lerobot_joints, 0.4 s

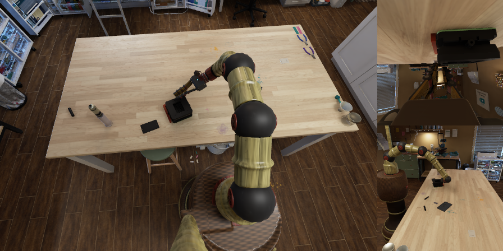R joints 4 58 31 54 59 85 34, 647 195 94, -31 87 -38, -94 -33 0, 13. Torso joints 257. Base. Camera 42 186 965, 41 -4 -91, -9 -100 0
{"j1.pos": 4.0, "j2.pos": 58.2, "j3.pos": 30.5, "j4.pos": 54.1, "j5.pos": 58.8, "j6.pos": 85.1, "j7.pos": 33.6, "grip.pos": 9, "t1.pos": 256.5, "forward.pos": 0.0, "left.pos": 0.0, "turn_left.pos": 0.0}

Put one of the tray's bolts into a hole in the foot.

{"j1.pos": 3.9, "j2.pos": 58.7, "j3.pos": 30.3, "j4.pos": 53.8, "j5.pos": 58.9, "j6.pos": 85.3, "j7.pos": 34.0, "grip.pos": 9, "t1.pos": 256.5, "forward.pos": 0.0, "left.pos": 0.0, "turn_left.pos": 0.0}
